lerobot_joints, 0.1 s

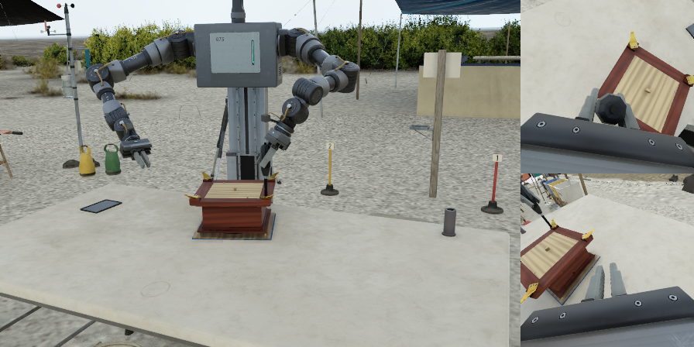R joints 56 58 -102 98 8 -3 -115, 559 -260 237, 61 61 -50, 71 -71 0, 12. L joints 67 37 -77 75 -53 2 56, 640 197 275, 25 -53 -81, -91 -42 0, 31. Torso joints 935. Base. Camera 2355 507 698, -95 -18 -26, -18 98 -2
{"right_j1.pos": 55.7, "right_j2.pos": 57.5, "right_j3.pos": -102.0, "right_j4.pos": 98.4, "right_j5.pos": 8.1, "right_j6.pos": -2.9, "right_j7.pos": -115.2, "right_grip.pos": 11, "left_j1.pos": 66.6, "left_j2.pos": 36.7, "left_j3.pos": -76.7, "left_j4.pos": 75.3, "left_j5.pos": -53.4, "left_j6.pos": 1.7, "left_j7.pos": 56.2, "left_grip.pos": 29, "t1.pos": 935.1, "forward.pos": 0.0, "left.pos": 0.0, "turn_left.pos": 0.0}

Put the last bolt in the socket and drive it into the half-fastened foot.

{"right_j1.pos": 55.8, "right_j2.pos": 57.4, "right_j3.pos": -102.0, "right_j4.pos": 98.2, "right_j5.pos": 8.0, "right_j6.pos": -2.9, "right_j7.pos": -115.1, "right_grip.pos": 11, "left_j1.pos": 66.4, "left_j2.pos": 36.6, "left_j3.pos": -76.8, "left_j4.pos": 75.0, "left_j5.pos": -53.1, "left_j6.pos": 1.9, "left_j7.pos": 55.8, "left_grip.pos": 0, "t1.pos": 934.9, "forward.pos": 0.0, "left.pos": 0.0, "turn_left.pos": 0.0}
